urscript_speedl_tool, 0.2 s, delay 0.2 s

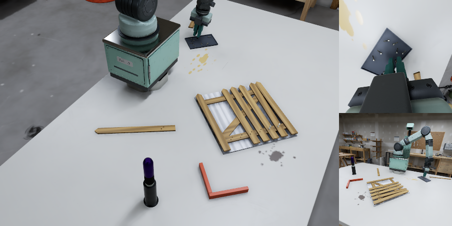R 142 915 1436, -12 99 6, -89 -14 43, 10. Camera 958, 0 72 69, 100 0 0

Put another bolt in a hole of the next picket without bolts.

speedl(in_tool([-0.011, -0.001, 0.056, 0.00, -0.01, 0.09]), a=5)
rq_move(228)
